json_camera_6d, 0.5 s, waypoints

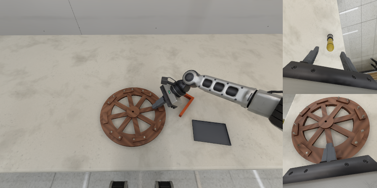R 65 59 608, -66 57 49, -23 -78 58, 0. L -724 47 317, 1 60 80, -47 71 -53, 70. Base. Head 0 53. Camera 547, 0 -60 -80
{"right": {"position": [0.065, 0.059, 0.608], "rotation": [-0.716, -0.271, -0.644, -0.231, -0.779, 0.584], "gripper": 0.000}, "left": {"position": [-0.724, 0.047, 0.317], "rotation": [0.884, 0.370, -0.286, -0.467, 0.708, -0.529], "gripper": 0.070}, "base": [0.000, 0.000, 0.000], "head": [0.001, 0.925]}

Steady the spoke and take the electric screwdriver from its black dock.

{"right": {"position": [0.065, 0.065, 0.614], "rotation": [-0.722, -0.268, -0.638, -0.232, -0.775, 0.588], "gripper": 0.000}, "left": {"position": [-0.726, 0.073, 0.346], "rotation": [0.884, 0.371, -0.285, -0.468, 0.709, -0.528], "gripper": 0.050}, "base": [0.000, 0.000, 0.000], "head": [0.000, 0.925]}
